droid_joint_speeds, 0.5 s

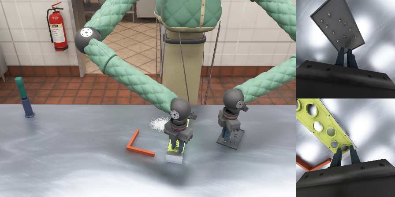R joints 66 32 -94 87 -111 71 -84, 788 -111 57, 0 1 -100, 61 79 1, 25. L joints 57 37 -88 99 60 -76 -10, 691 120 39, 0 0 -100, 97 26 0, 10. Torso joints 848. Base. Camera 1618 -223 877, -83 -1 -56, -1 100 0

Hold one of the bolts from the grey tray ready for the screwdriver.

[0.00, 0.00, 0.00, 0.00, 0.00, 0.00, 0.00, 0.83, 0.01, -0.02, -0.02, -0.02, 0.00, 0.02, -0.15, 0.91, 0.000, 0.000, 0.000, 0.000]
